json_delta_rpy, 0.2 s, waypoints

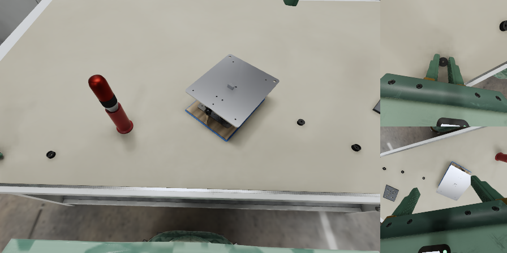R 385 -143 379, 1 0 -100, 0 100 0, 110. L 362 524 15, 26 -22 -94, -65 -76 0, 19. Base. Camera 201 2 448, 51 1 -86, 3 -100 0

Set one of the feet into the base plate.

{"right": {"position": {"x": 0.5, "y": -0.5, "z": -0.6}, "rotation": {"roll": 0.0, "pitch": 0.1, "yaw": 0.0}}, "left": {"position": {"x": 1.1, "y": -1.9, "z": -1.5}, "rotation": {"roll": -0.1, "pitch": 0.1, "yaw": -0.1}, "grip": 0.13}, "base": {"forward": 0.1, "left": 0.0, "turn_left": 0.0}}
